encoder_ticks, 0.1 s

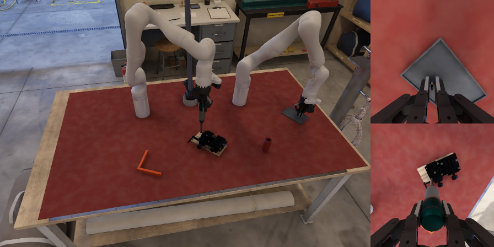R joints 24 22 -30 86 11 73 54, 374 -13 284, 1 1 -100, 94 34 2, 33. L joints -40 39 26 117 -33 31 99, 272 665 32, 0 0 -100, -17 -99 0, 8. Camera 1264 -256 1093, -69 12 -71, 17 98 0
2324,2302,1704,3031,2179,2883,2664,33,1598,2492,2347,3379,1674,2402,3179,8

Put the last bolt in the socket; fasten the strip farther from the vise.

2324,2301,1704,3030,2178,2885,2664,0,1597,2493,2344,3381,1672,2398,3180,6
